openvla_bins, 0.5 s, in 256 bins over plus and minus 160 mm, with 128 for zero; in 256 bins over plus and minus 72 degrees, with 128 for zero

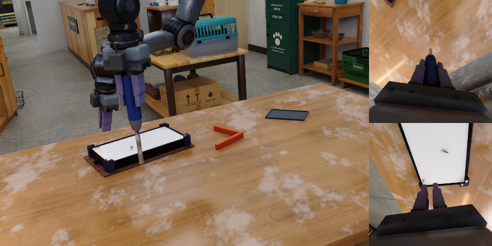R -257 9 1380, -11 88 46, 50 45 -74, 16. L -119 -53 975, 9 94 34, 90 6 -43, 30. Base. Camera 583, -10 -93 -35

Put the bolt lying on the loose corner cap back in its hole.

118 131 138 129 147 159 34 128 128 128 128 128 128 0 128 128 128
